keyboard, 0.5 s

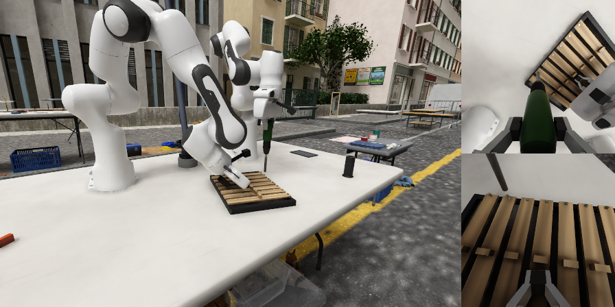R 47 315 792, 66 69 29, 41 -1 -91, 0. L 156 114 903, 0 100 0, -55 0 -84, 38. Camera 355, 0 25 97, 100 -2 0

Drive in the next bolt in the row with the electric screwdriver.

L> x10
